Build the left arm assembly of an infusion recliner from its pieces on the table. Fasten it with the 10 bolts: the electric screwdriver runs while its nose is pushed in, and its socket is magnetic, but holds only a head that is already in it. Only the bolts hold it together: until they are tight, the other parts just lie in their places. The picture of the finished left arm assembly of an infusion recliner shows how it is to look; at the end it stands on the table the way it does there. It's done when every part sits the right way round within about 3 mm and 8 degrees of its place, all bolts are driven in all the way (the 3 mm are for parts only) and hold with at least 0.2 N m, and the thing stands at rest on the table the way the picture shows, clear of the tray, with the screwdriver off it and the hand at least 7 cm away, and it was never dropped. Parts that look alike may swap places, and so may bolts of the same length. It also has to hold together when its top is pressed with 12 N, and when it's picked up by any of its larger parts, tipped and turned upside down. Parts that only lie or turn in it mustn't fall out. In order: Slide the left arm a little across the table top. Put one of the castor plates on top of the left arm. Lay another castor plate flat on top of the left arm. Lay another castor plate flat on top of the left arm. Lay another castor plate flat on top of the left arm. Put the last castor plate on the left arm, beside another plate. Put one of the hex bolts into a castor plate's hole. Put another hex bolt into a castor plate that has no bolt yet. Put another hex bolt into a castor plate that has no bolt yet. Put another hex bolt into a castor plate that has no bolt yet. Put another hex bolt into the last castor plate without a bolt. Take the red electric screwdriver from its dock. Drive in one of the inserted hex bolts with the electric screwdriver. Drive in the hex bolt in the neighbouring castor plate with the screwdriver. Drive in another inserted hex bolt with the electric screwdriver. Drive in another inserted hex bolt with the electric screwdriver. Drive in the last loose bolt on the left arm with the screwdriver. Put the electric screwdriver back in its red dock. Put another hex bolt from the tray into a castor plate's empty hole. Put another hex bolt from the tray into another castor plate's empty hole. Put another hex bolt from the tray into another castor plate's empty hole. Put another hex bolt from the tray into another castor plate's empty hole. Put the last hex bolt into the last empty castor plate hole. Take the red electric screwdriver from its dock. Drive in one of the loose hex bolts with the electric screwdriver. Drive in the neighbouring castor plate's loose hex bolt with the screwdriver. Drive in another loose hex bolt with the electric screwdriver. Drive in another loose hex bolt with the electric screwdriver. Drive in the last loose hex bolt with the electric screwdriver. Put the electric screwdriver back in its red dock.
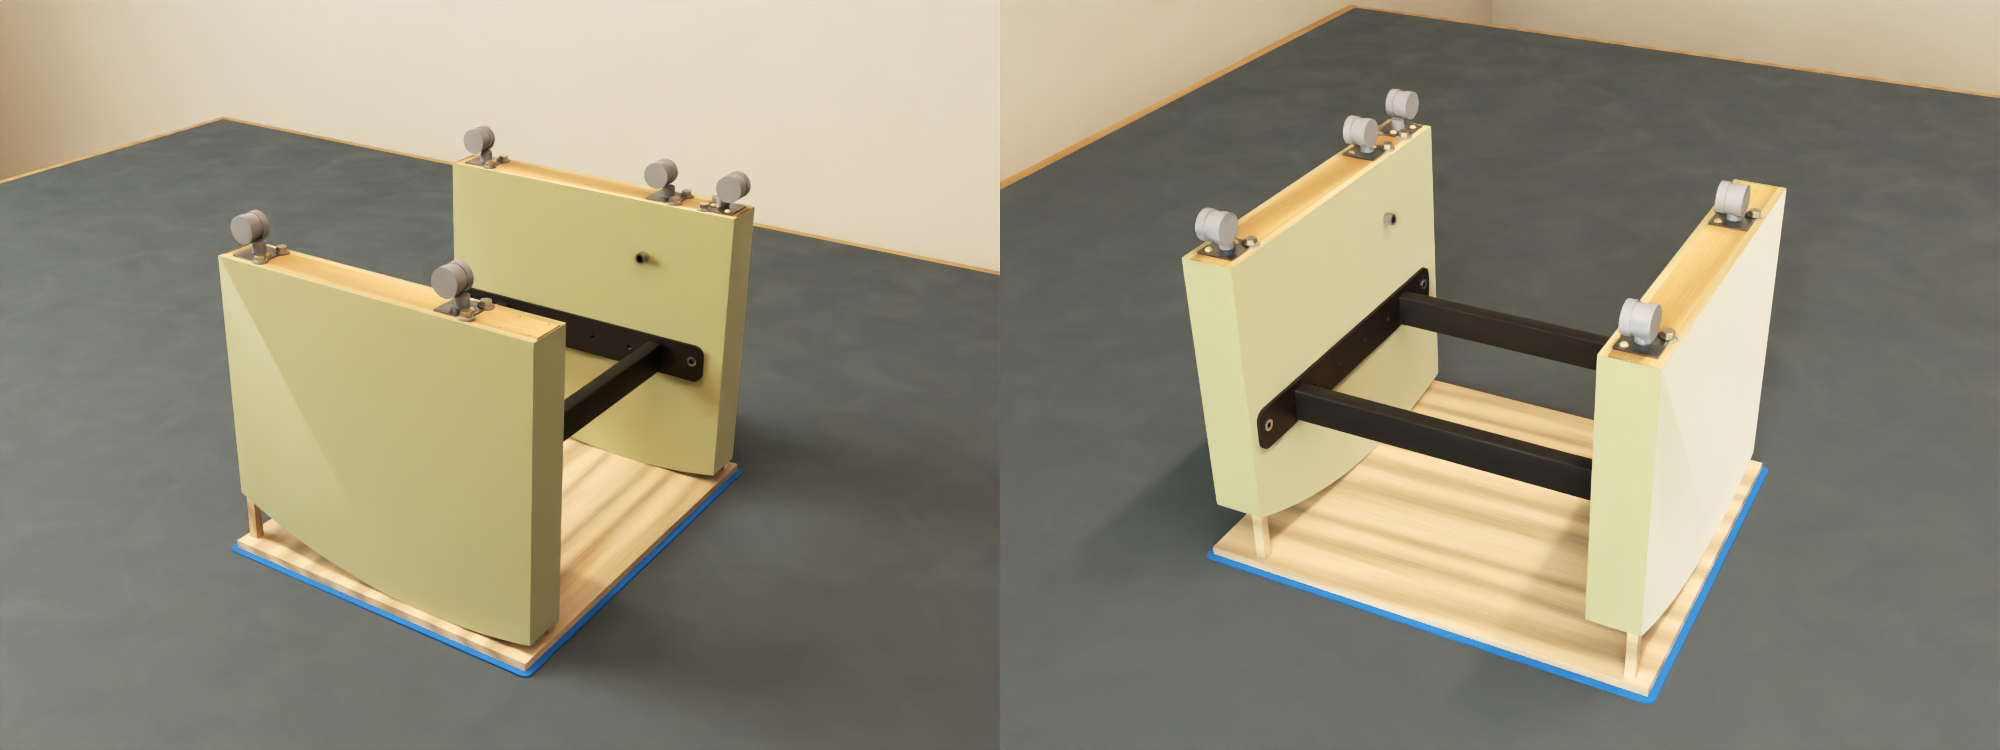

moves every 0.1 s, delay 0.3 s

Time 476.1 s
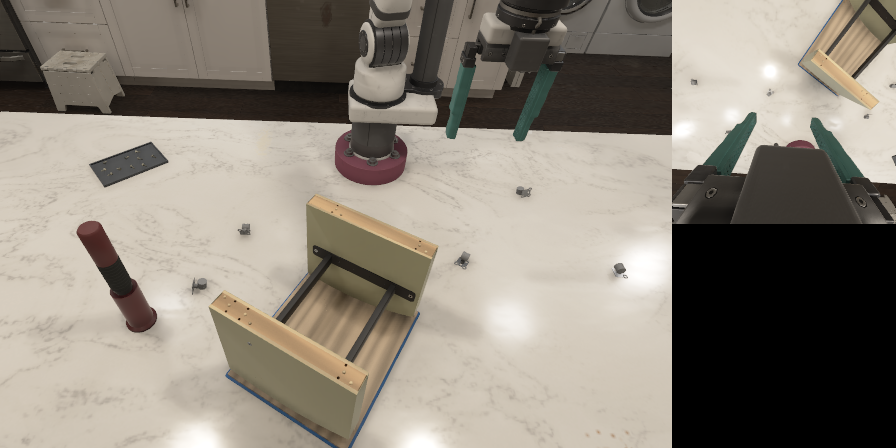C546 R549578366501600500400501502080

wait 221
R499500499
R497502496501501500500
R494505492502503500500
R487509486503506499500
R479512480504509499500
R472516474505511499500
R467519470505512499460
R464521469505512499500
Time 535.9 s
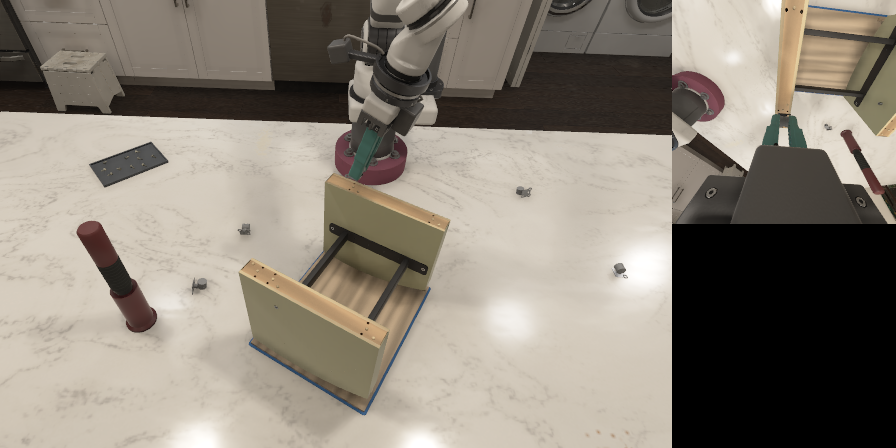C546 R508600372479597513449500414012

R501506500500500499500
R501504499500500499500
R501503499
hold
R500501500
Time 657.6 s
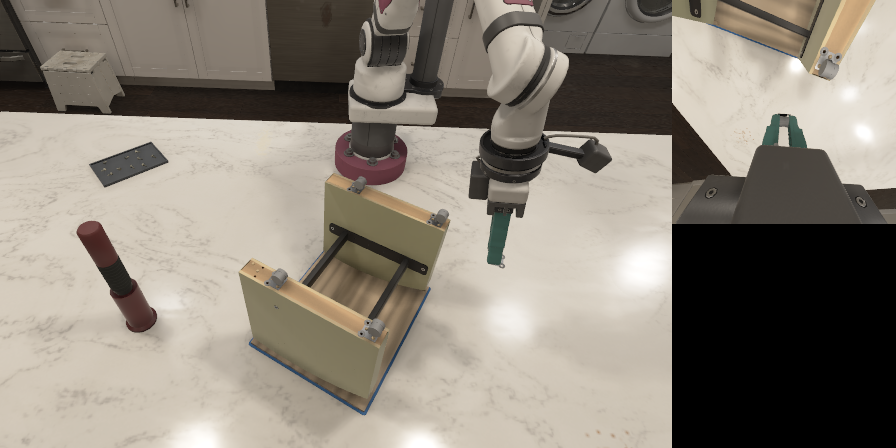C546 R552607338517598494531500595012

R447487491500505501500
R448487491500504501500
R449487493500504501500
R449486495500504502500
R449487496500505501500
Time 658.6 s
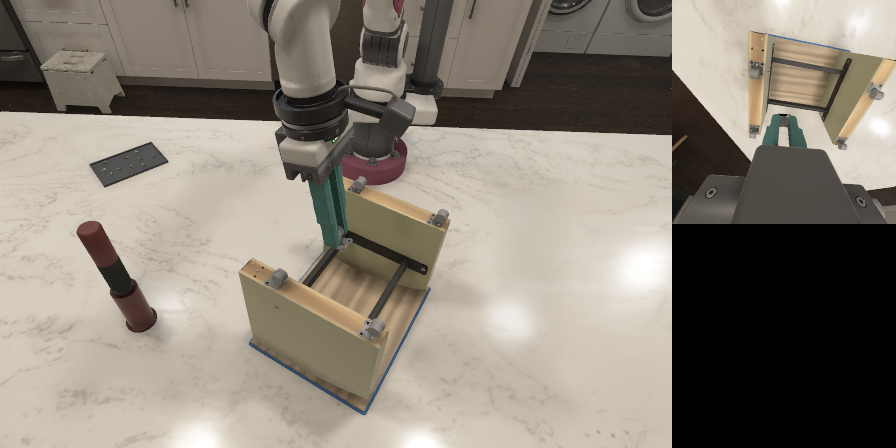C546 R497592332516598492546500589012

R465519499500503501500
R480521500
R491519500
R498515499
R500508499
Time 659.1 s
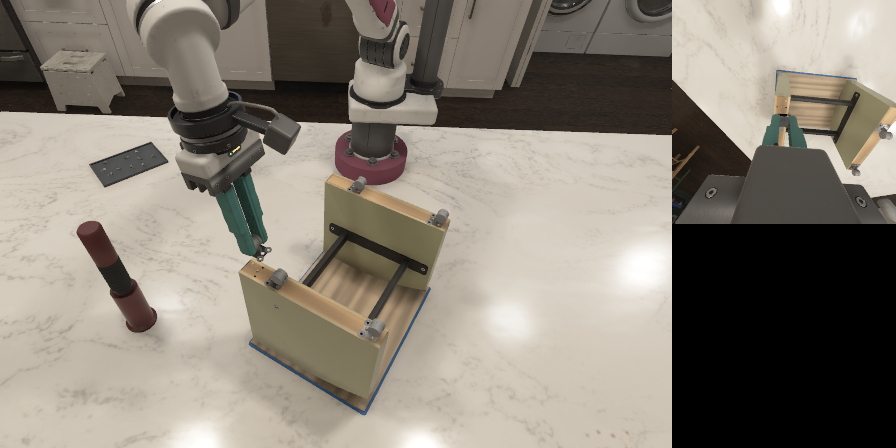C546 R474598332515598491551500586012

hold
R500500500
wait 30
R500501500
R500502500
R500504500500500501500
R499504500
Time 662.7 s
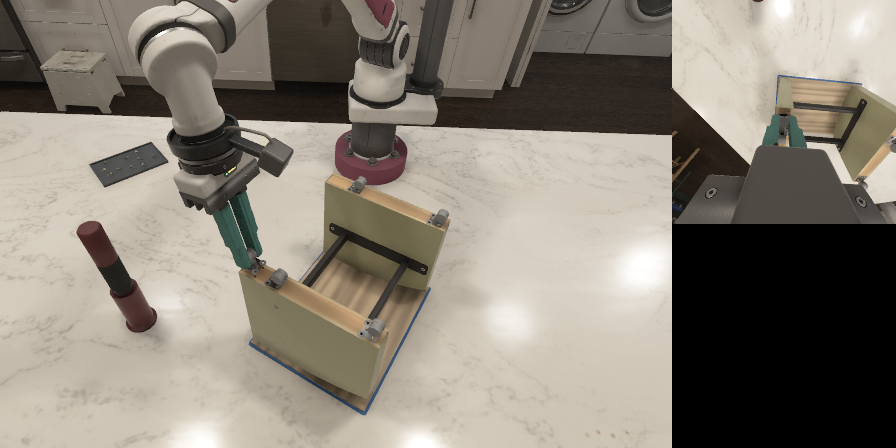C546 R473604331515598491551500586012

hold
R500501500
R500501500
hold
R500501501
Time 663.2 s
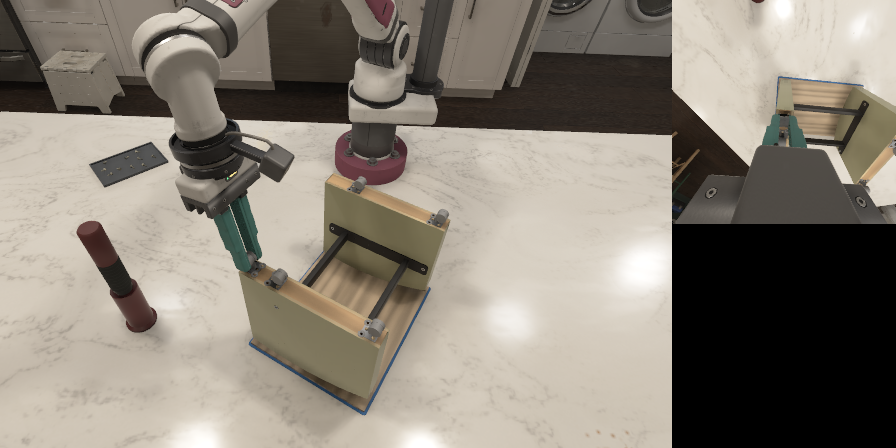C546 R473605331514599491551501586012

hold
R500501500
hold
R500502499
R500502500
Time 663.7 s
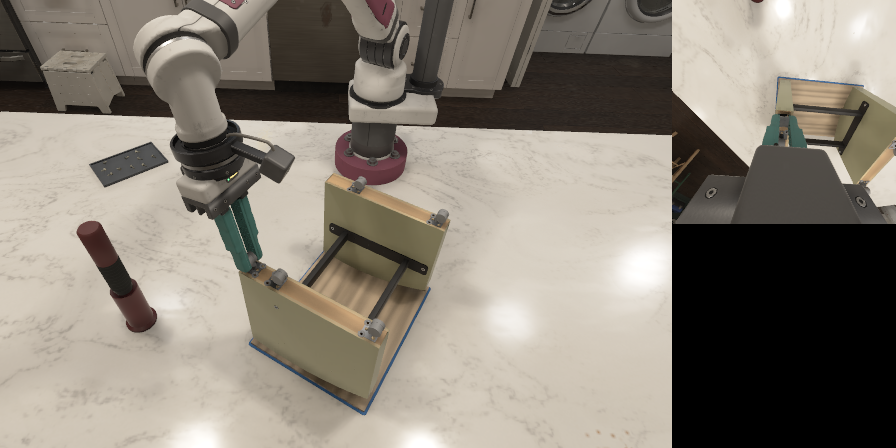C546 R473605332514599491551501586012

R500502500
R501502500
hold
hold
hold
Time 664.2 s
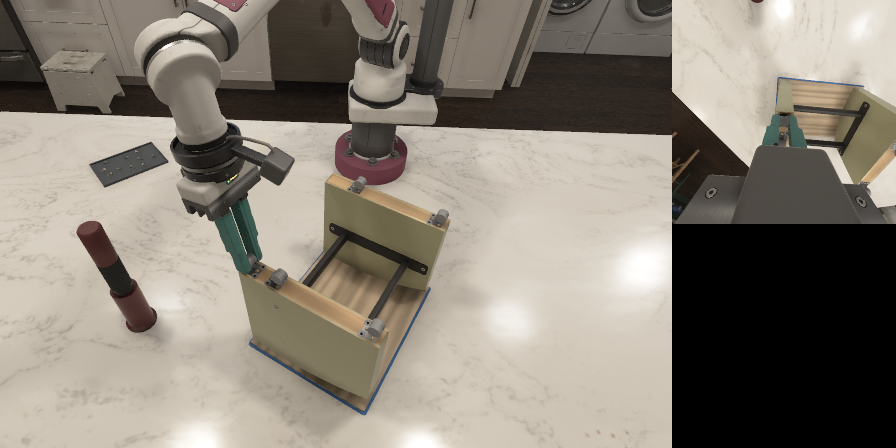C546 R473606332514599491551501586012

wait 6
R501501500500500500514
R500501500500500500508
hold
R500500500
hold
hold
hold
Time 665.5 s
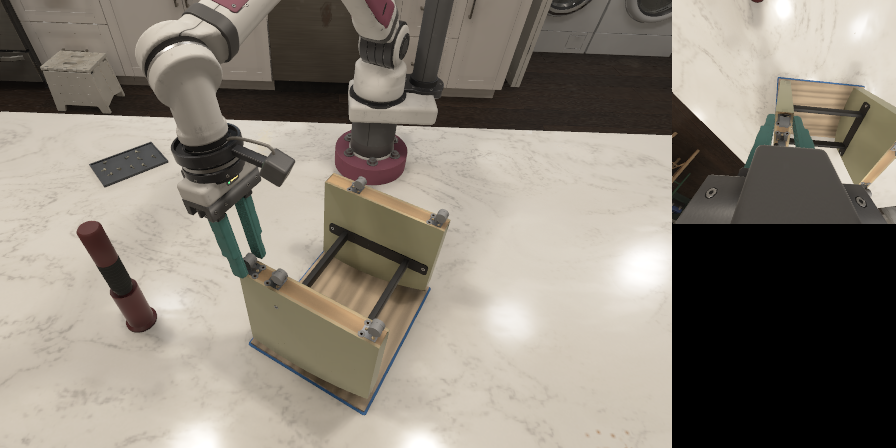C546 R473606332514599491551501586025

R500498500
R499494500500500500517
R499488499
R499483499
R500483500
R500488500
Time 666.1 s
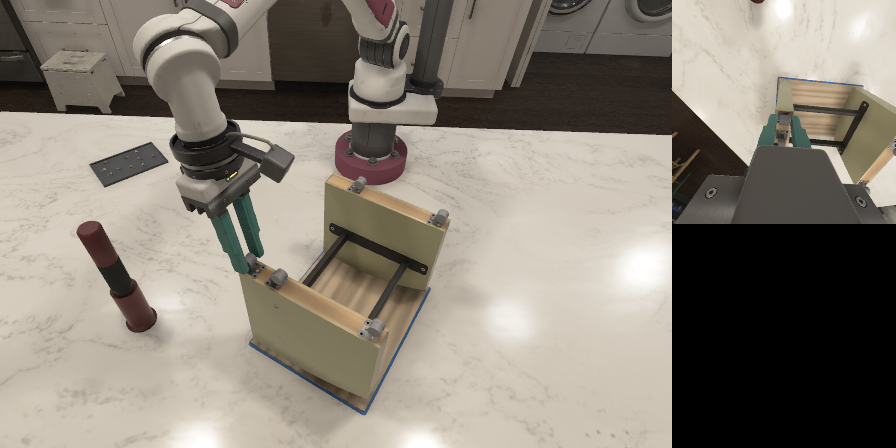C546 R472605332514599491552501586021

R500493500
hold
hold
hold
hold
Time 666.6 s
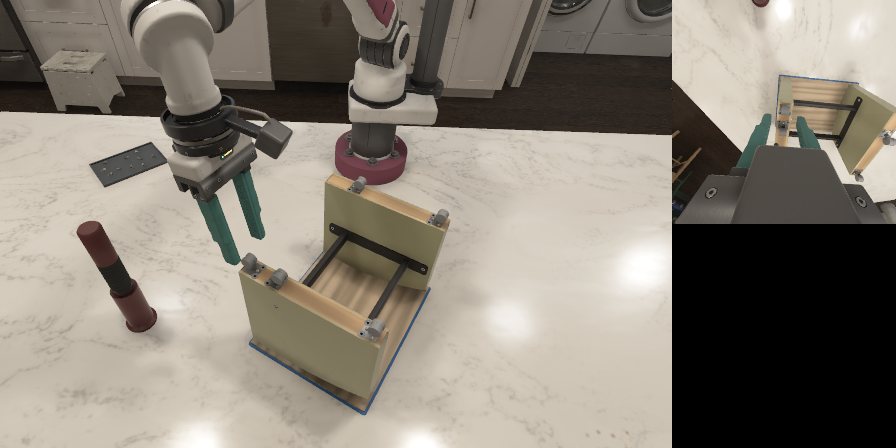C546 R472598331514599491552501586037

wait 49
R499497501
R498491502
R491489509500499501500
R482492519501497502500
R472499529501496502500
R466507536501495503500
R463512540501494503500
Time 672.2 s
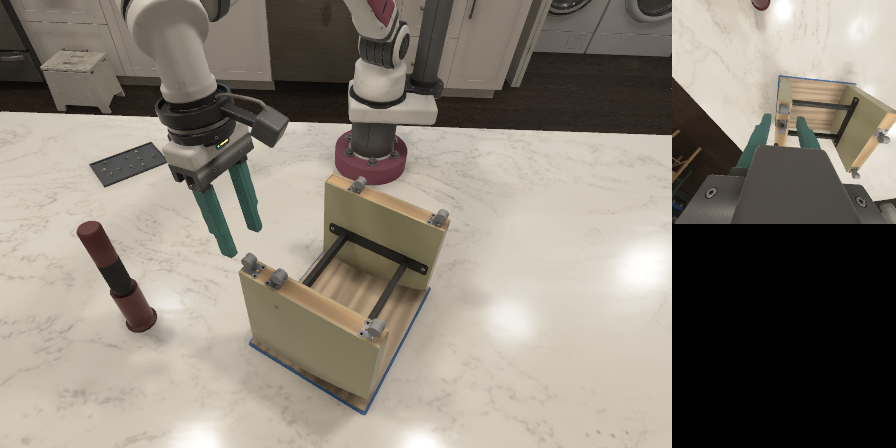C546 R471595333513599491551501586037

R462515541502493503500
R462516541502493504500
R463516540502494504500
R464516541502494504477
R464517542502494504500
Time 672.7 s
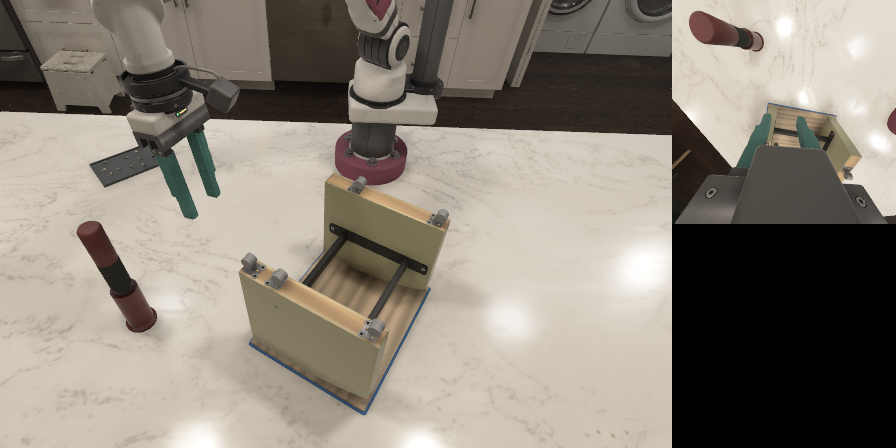C546 R453599352510599493542503591037

R463517542501494504500
R462517541501494504500
R462518540502494504500
R463519538502494504500
R463519538502493504500
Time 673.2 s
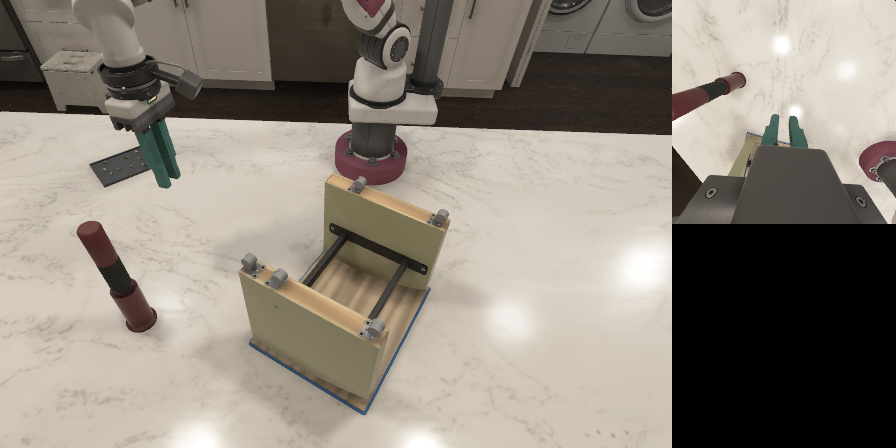C546 R434608374504600495531504595014

R462518539502493504500
R461516539501494504500
R462515539501494504500
R462516539502494505500
R462517539502494505500
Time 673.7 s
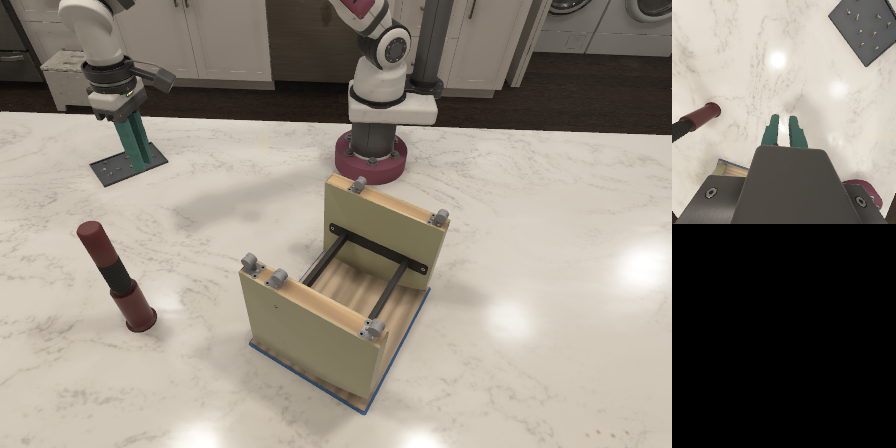C546 R415617395499600497519503598014

R461518538501494504500
R461518538501494504500
R463519538501494504500
R464519538501494505500
R466518534501494505500
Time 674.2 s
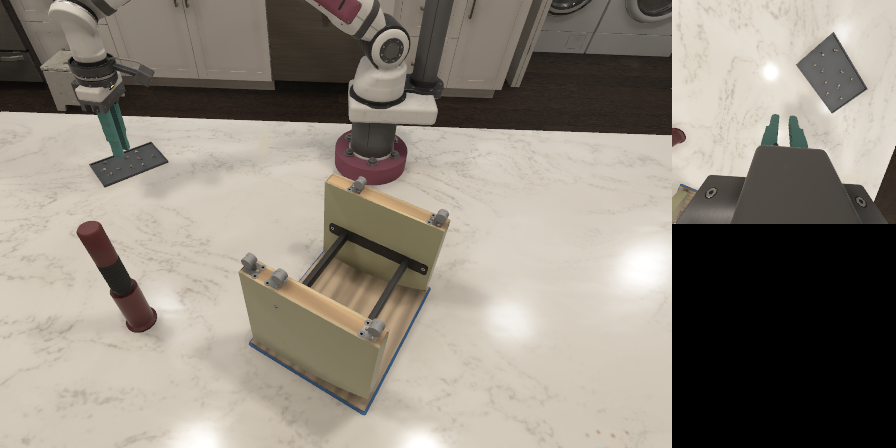C546 R395626416494600498508503600014

R470516529501495504500
R476513522501497503500
R485508515501498502500
R492505509
R496502504
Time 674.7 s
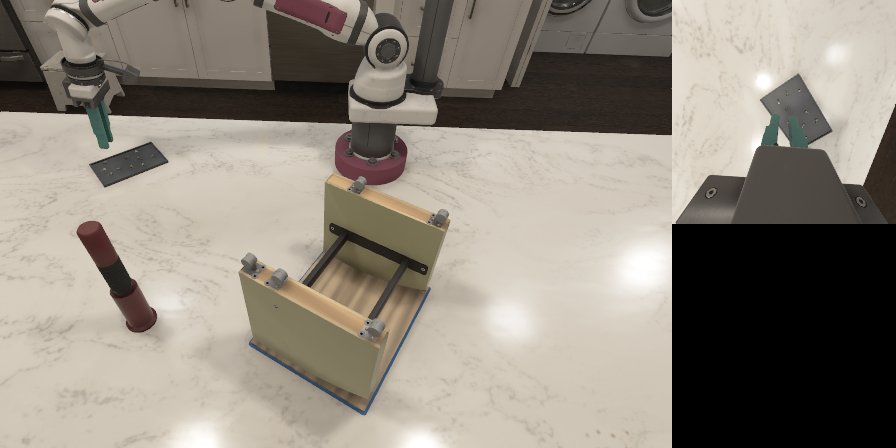C546 R377635435488599498497502600014

hold
hold
hold
hold
hold
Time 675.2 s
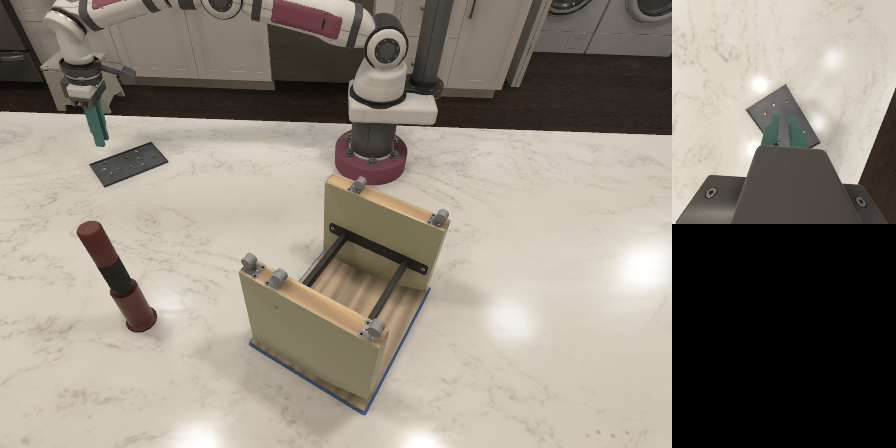C546 R373638439487599499495501600014

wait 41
R500500500499504500500
R500501501499509500500
R501502503498516499500
R503503503496523498500
R504504503495531497500
R504504503495535497500
R503504503495537497500
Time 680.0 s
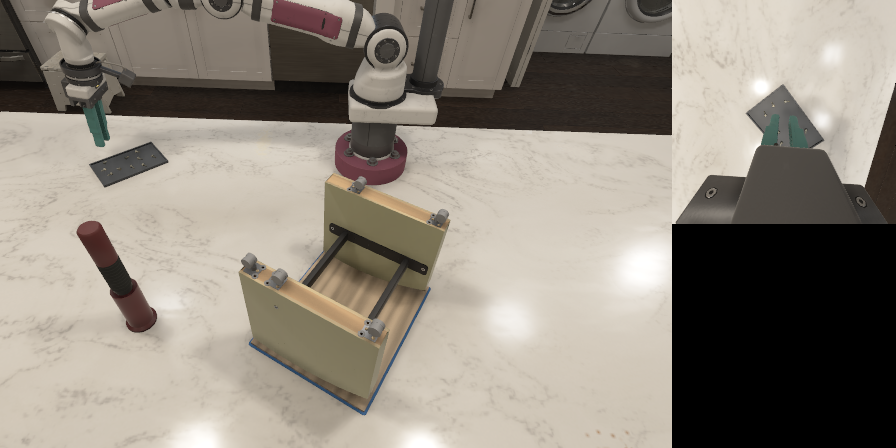C546 R373638440487599499509503600014

R503503503496538497500
R504504503496537496500
R504504503496537496500
R504504503496538496500
R504503503496538496500
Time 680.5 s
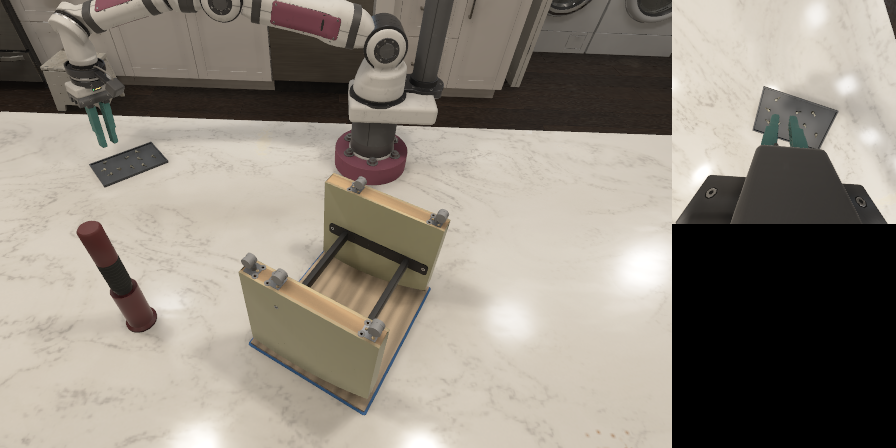C546 R375640442491600497567508574014

R504504503497538496500
R504505503497537496500
R503506503498533497500
R502506502498527497500
R501508502499517498500
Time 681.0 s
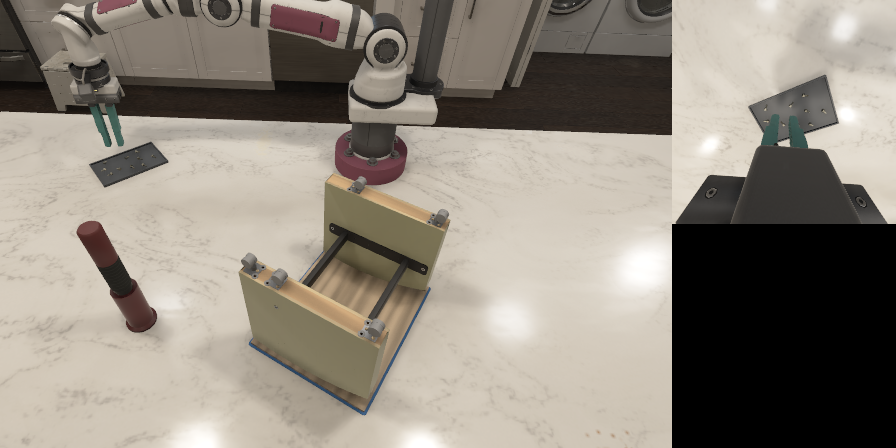C546 R377642443495600495599505512014

R500510502500509499500
hold
R500502501
hold
hold
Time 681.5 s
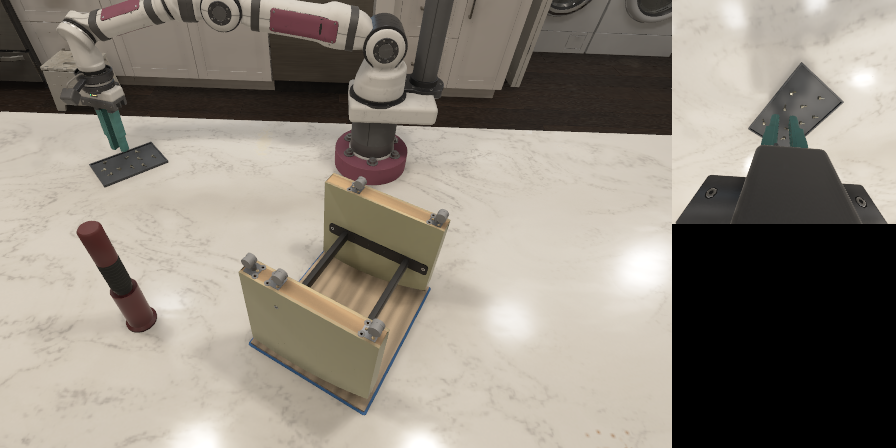C546 R378646444498600494596500470014

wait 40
R500502500500501500500
R500505500
R500509500500503500500
R500511500500504500500
R500510499500503500500
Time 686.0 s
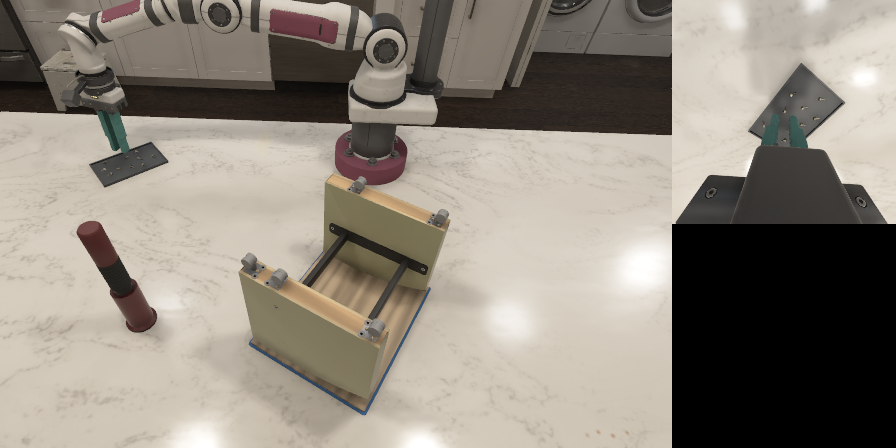C546 R378647445498600494595501470014

R500508499500503500500
R500505500
R500502500
R500501500
hold
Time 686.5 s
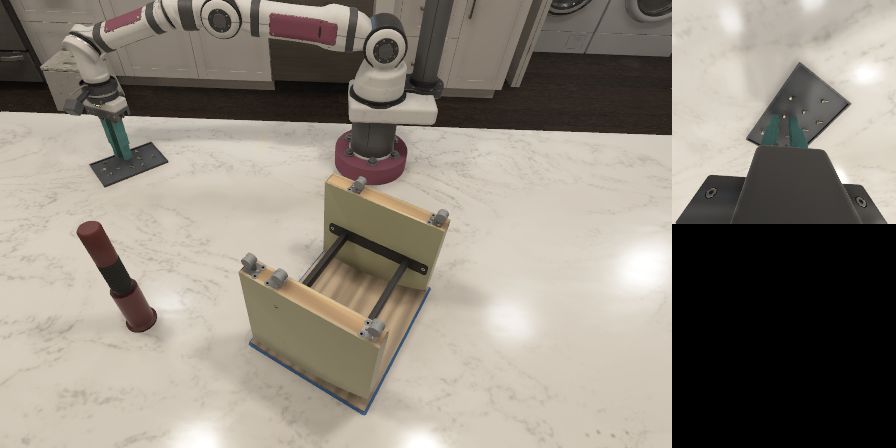C546 R378652444498600494593500464014

R500501500
R499502500500500500486
hold
hold
hold
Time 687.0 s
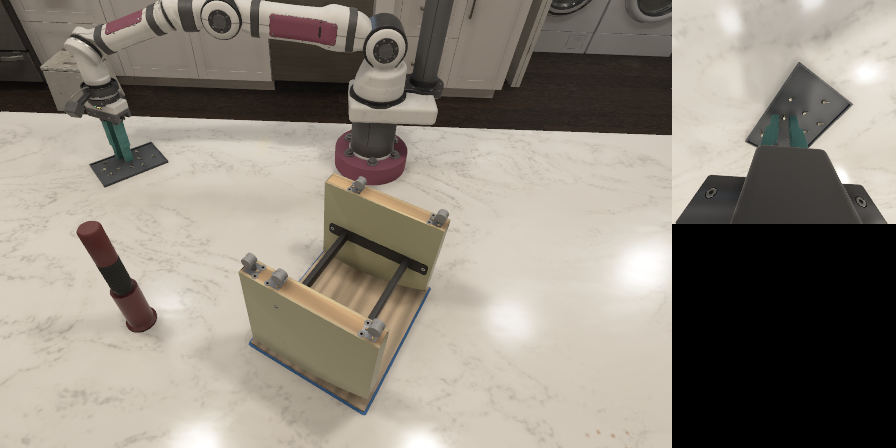C546 R378653444497600494593500464014

hold
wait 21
R500499500
R501495500
R503490499499499500500
R510484496498496498500
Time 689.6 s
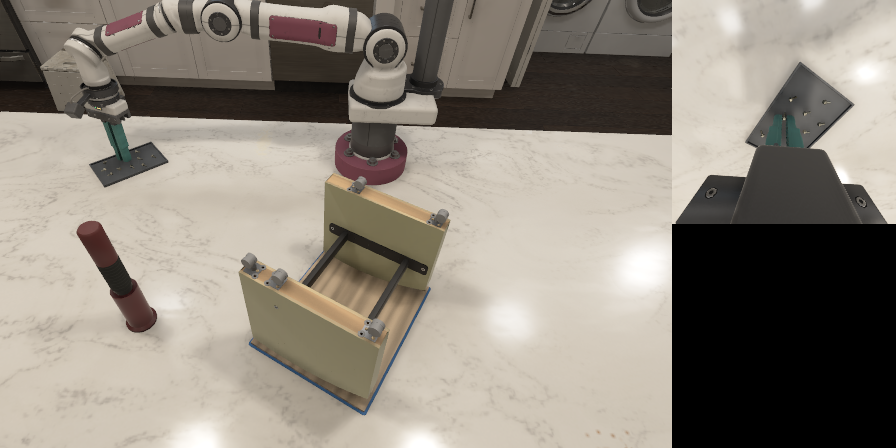C546 R378653444497600494593500464006

R519478491498492496500
R530476484497488494500
R539476477495484491500
R544476473494482490500
R546477473493482489500
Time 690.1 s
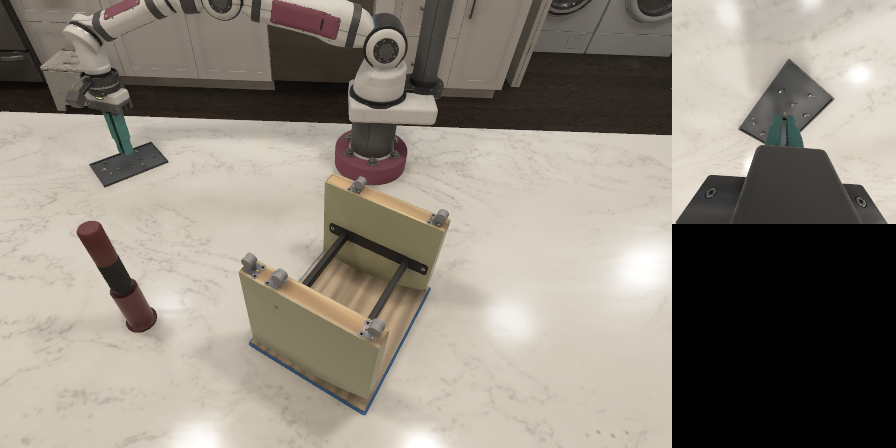C546 R384645442500600492596497472006

R547479473493482489500
R546480473493481489500
R545480475493481489500
R545480477492481489500
R546480477492482489500
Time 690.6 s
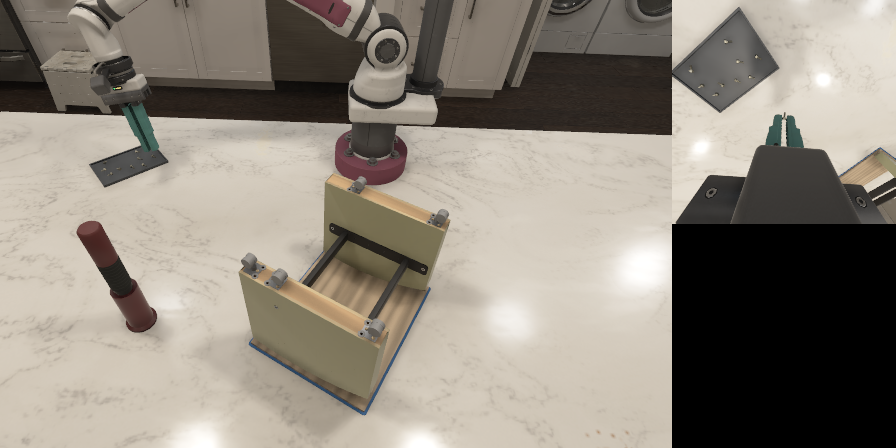C546 R406633427519597484598481504006

R548480477492482489500
R547479475492482489500
R545478474491482489500
R546479474491482489500
R546480474491483489500
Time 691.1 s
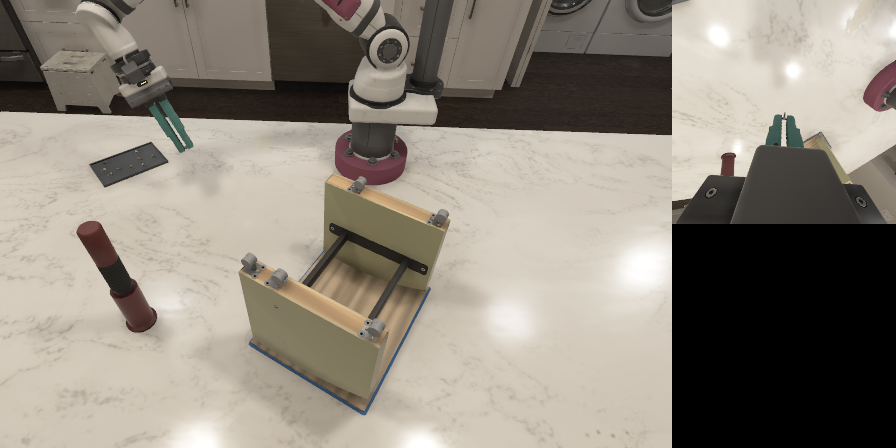C546 R431622415541589481586469539006

R546480474491484488500
R546481473491484488500
R546482475490484488500
R548482478490485488500
R547482478490486488500
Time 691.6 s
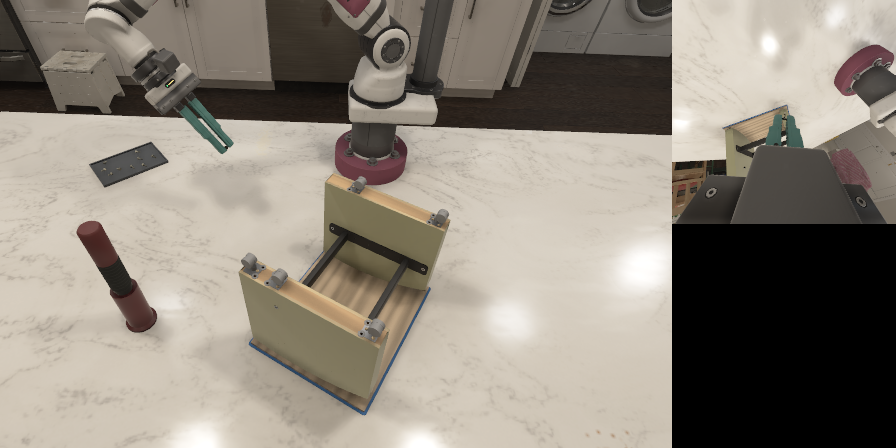C546 R454612400562577484563464569006

R546482476490486488500
R547482475490486488500
R548484475490487488500
R547485476490488487500
R547485475490488487500
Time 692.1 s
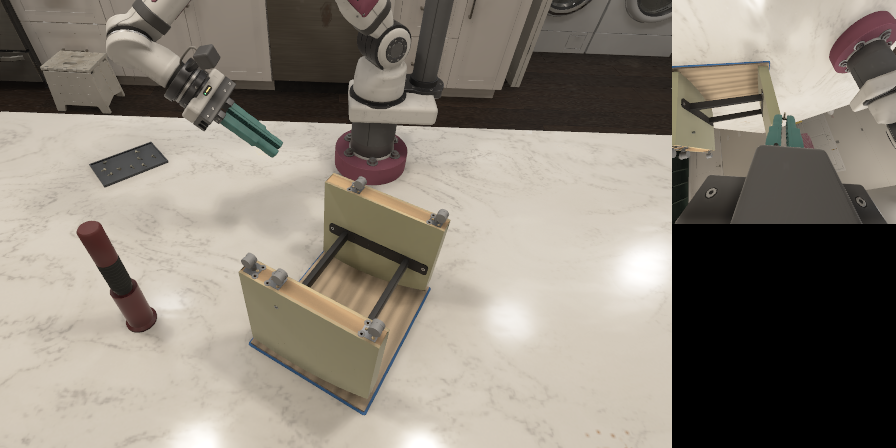C546 R479602388578561491535469588006

R546487475490489487500
R545490476490490487500
R545493475490491486500
R544496475490491487500
R544503475491492488500
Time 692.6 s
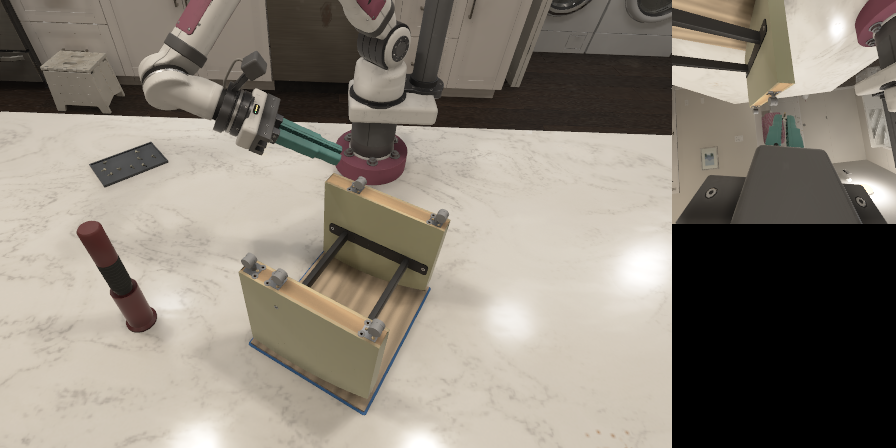C546 R504595374591542501508481598006

R542510477492494488500
R531517484494497491500
R517520491497499495500
R507517495
R502513498499500500500
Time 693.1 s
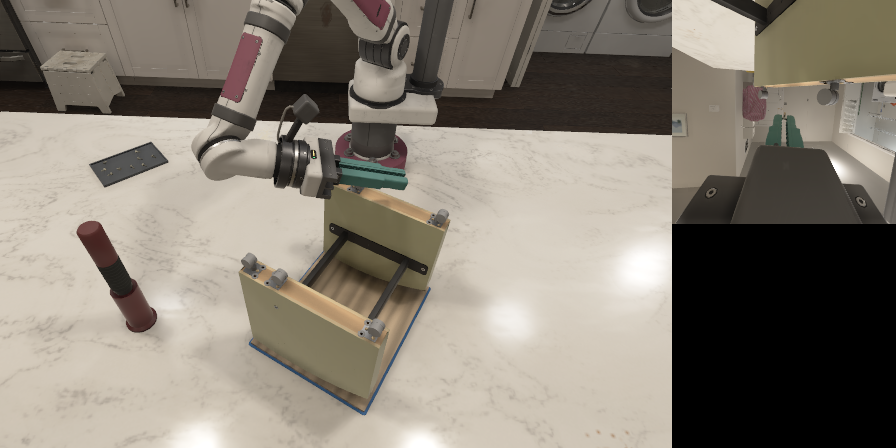C546 R527596362597522511490497599006

hold
R500502500
hold
hold
hold
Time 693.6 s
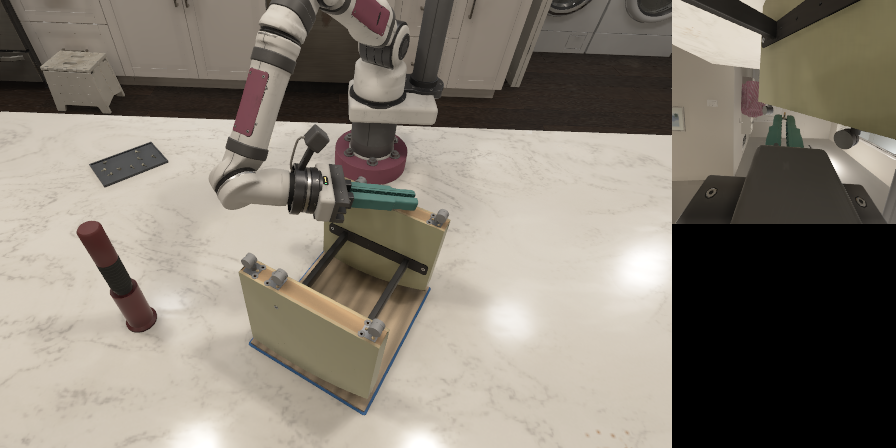C546 R529603360597520511489499599006

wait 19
R500501500
R500502500499500500500
R500502500497500500500
R500502500497500500500
R500502500497500500500
hold
R500501500
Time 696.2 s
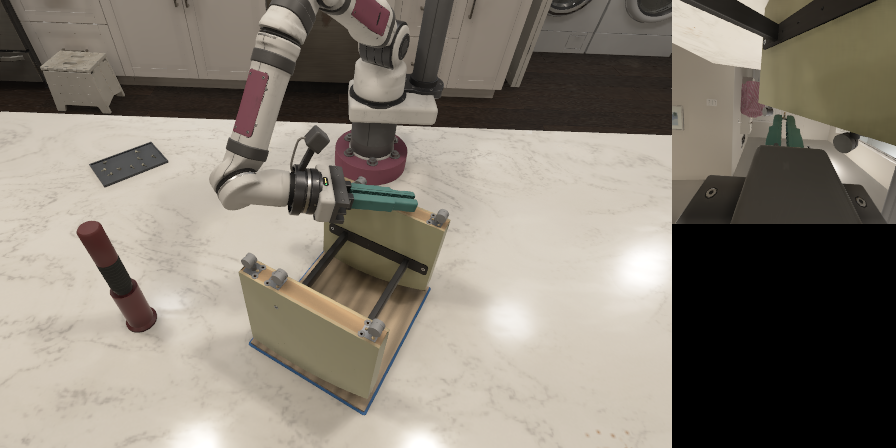C546 R529604360597520510489502599006

hold
R500501501
hold
R500501500500500500514
hold
hold
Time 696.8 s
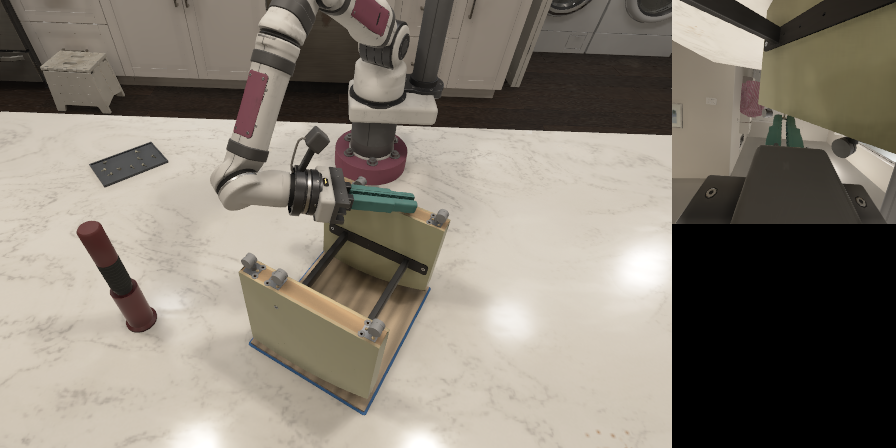C546 R529605360597521510489504599006

hold
R500500500500501501500
R499500499500502505500
R499499499499504510500
R499499499499506517500
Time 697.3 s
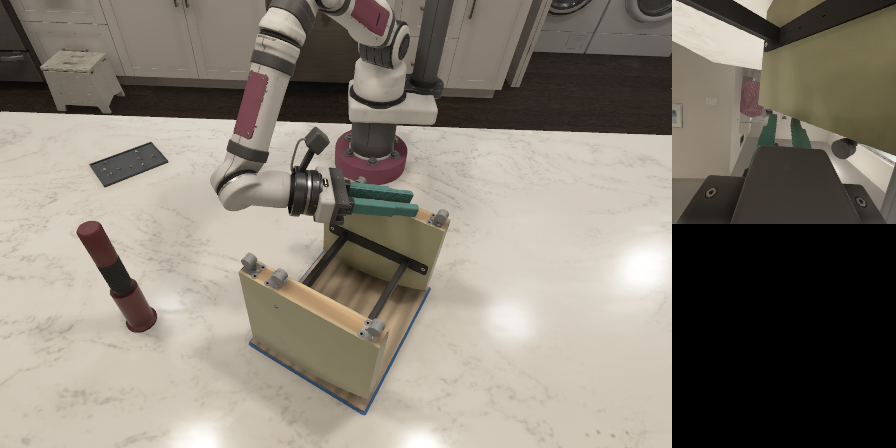C546 R529605360597521510489504599020

R498499500499508523500
R497499500500510527500
R497498501501511530500
R498497501502511531500
R498498501504511531500
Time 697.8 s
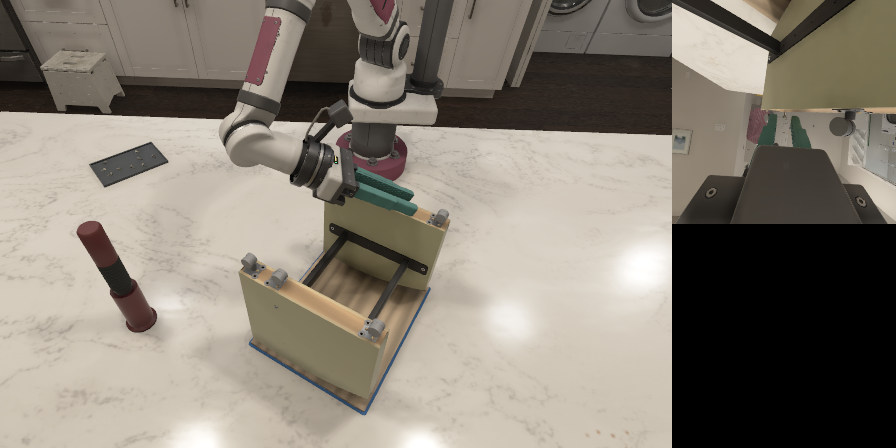C546 R529605360588548499499503600020

R497499501505511529500
R497498500505511528500
R498498500506511527500
R499499500507510525500
R499499500507509523500
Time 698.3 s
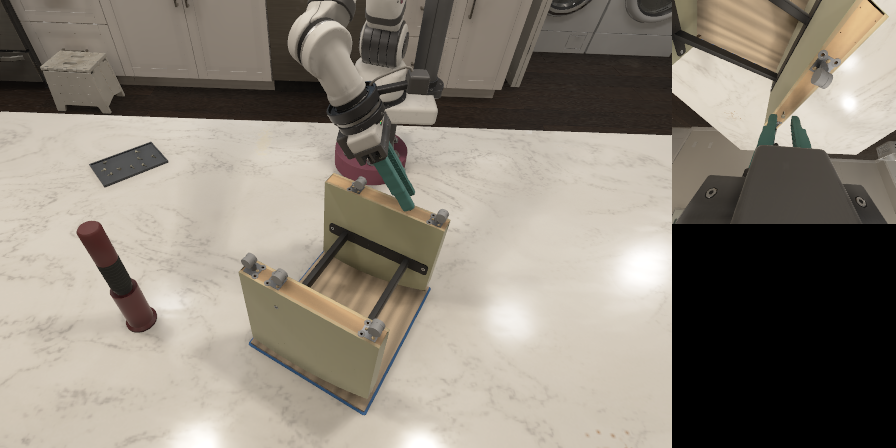C546 R527604360548587490519501598020

R499498500507508520500
R500498500505507515500
R500499500504505510500
R500500500502503505500
hold
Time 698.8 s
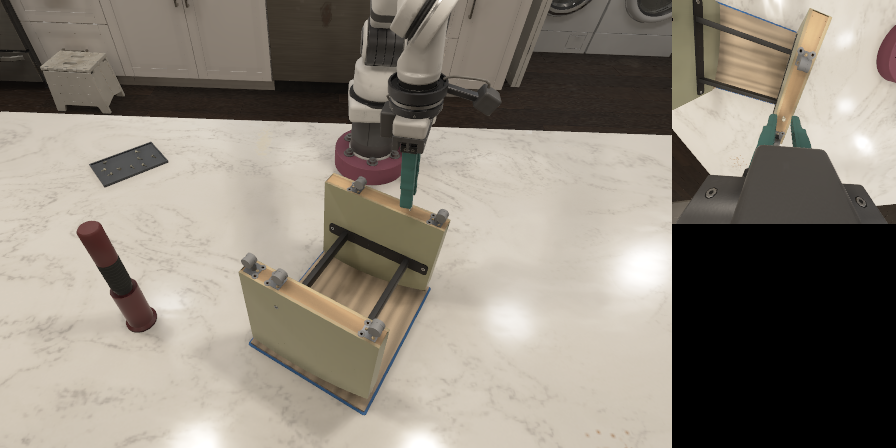C546 R527603360506600497534500594020

hold
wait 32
R500501500
R500503500
R500505500
R500507501
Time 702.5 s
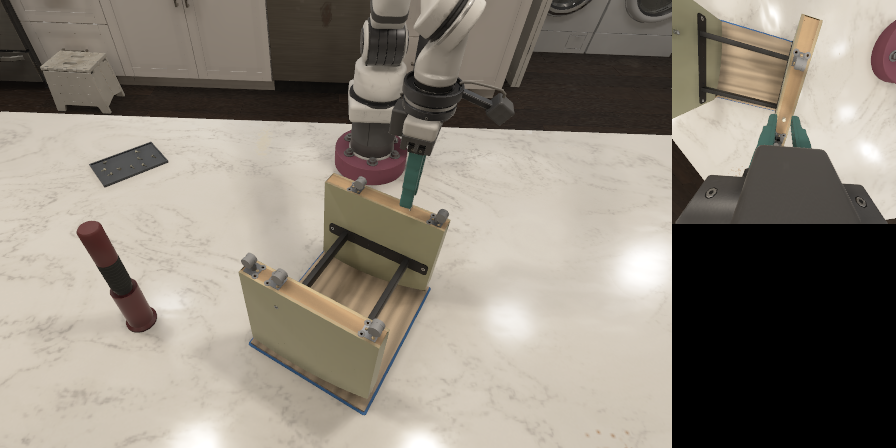C546 R527603360500600500538501593020

R500506501
R500505501
R500503500
R500502499
hold
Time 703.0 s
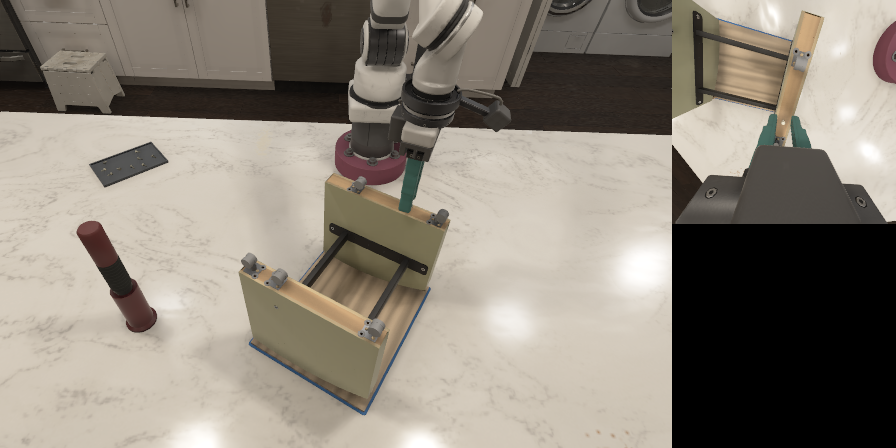C546 R527605361500600500538501593020

R500501500
hold
hold
hold
hold
hold
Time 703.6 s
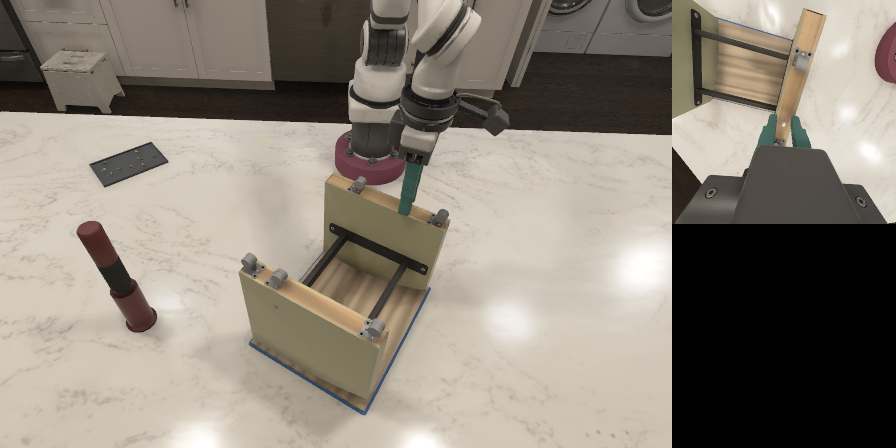C546 R527607361500600500538501593020

hold
R500500500500500500480
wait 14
R500499500
R501495500
R503491498500502500500
R510491491500507500500
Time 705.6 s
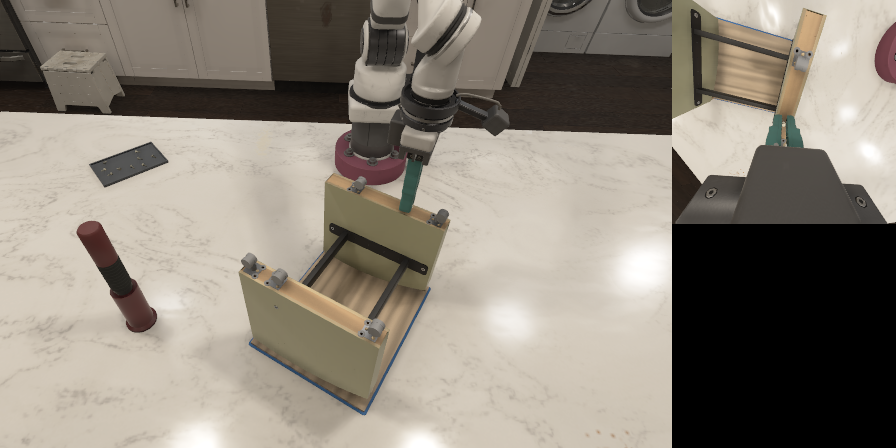C546 R527607361500600500538501593006

R516493487500511500500
R515498487500510500500
R510504490500507499500
R505507494500504499500
R502507498
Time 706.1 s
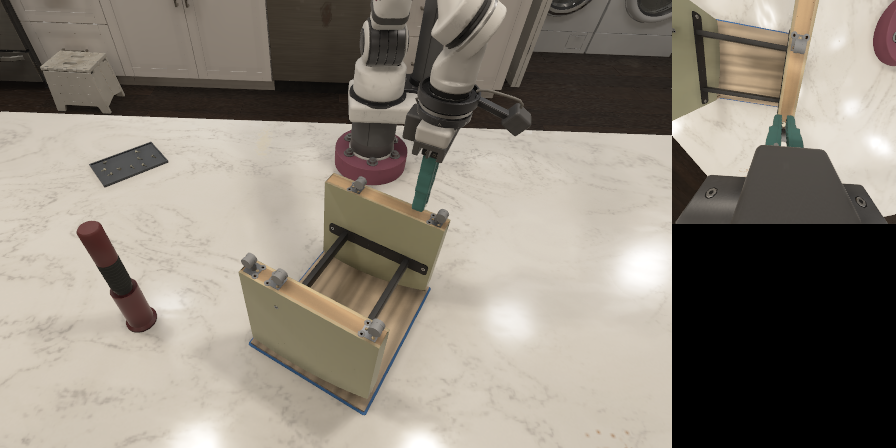C546 R531603357499600500548501588006

hold
R500501500
hold
hold
hold
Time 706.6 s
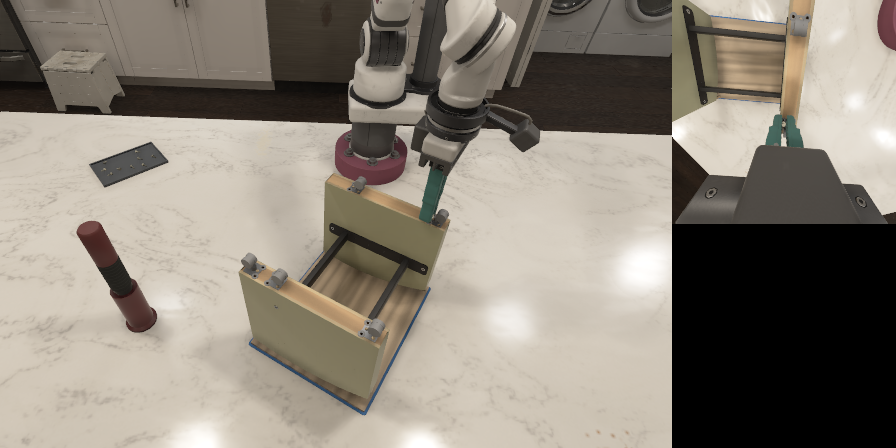C546 R533606355500600500552500585006

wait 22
R500501500
hold
R500501500
R500502500
hold
R500501500
hold
R500501500
